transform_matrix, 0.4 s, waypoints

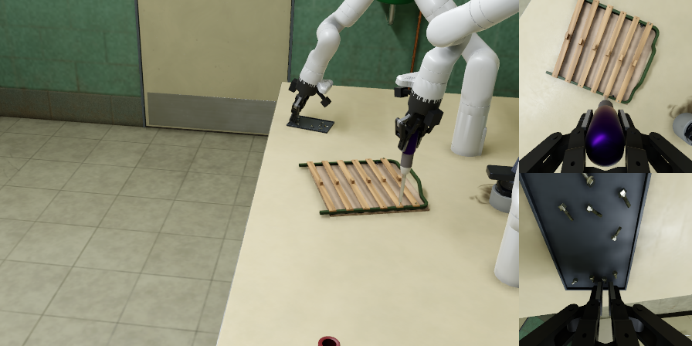R 629 -446 33, 30 -8 -95, 26 97 0, 8. L 308 88 214, 13 -16 -98, -80 -60 -1, 36. Camera 543 1535 884, 9 -87 -48, -99 -12 3
right matrix: -0.918 0.257 0.301 0.629 0.243 0.966 -0.082 -0.446 -0.312 -0.002 -0.950 0.033; gripper: 0.008
left matrix: 0.587 -0.799 0.127 0.308 -0.783 -0.601 -0.159 0.088 0.203 -0.006 -0.979 0.214; gripper: 0.036

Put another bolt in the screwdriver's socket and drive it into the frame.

right matrix: -0.917 0.262 0.300 0.629 0.251 0.965 -0.074 -0.446 -0.309 0.007 -0.951 0.029; gripper: 0.009
left matrix: 0.587 -0.800 0.125 0.308 -0.783 -0.600 -0.164 0.088 0.206 -0.001 -0.978 0.215; gripper: 0.000
